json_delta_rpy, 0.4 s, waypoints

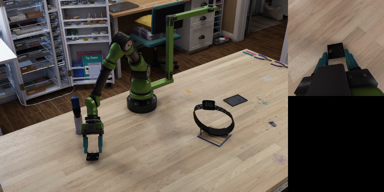R 229 -418 797, 57 -36 -74, -55 -84 -2, 54. Camera 1307 -844 1757, -72 47 -52, 56 83 -3

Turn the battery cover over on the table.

{"arm": {"position": {"x": 36.0, "y": 91.7, "z": 55.9}, "rotation": {"roll": 15.9, "pitch": 8.6, "yaw": 21.9}, "grip": 0.55}}
